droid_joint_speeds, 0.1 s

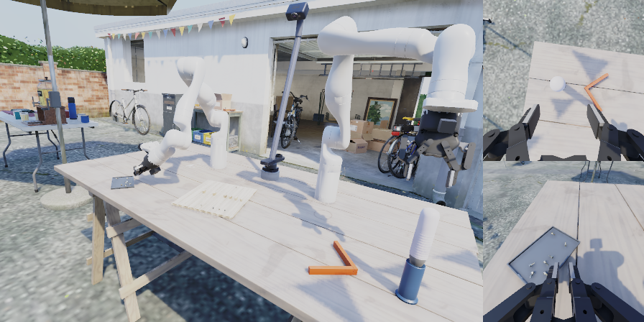R joints 21 54 -1 100 -119 -63 28, 538 -394 61, 11 -79 -61, -99 -14 0, 13. L joints -4 32 72 89 -50 75 -106, 460 672 297, 34 5 -94, 14 -99 0, 71. Camera 1170 656 466, -78 -57 -27, -60 80 6

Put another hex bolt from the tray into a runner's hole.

[-0.01, 0.30, 0.19, -0.18, 0.04, -0.16, -0.12, 0.85, 0.00, 0.00, 0.00, 0.00, 0.00, 0.00, 0.00, 0.17]
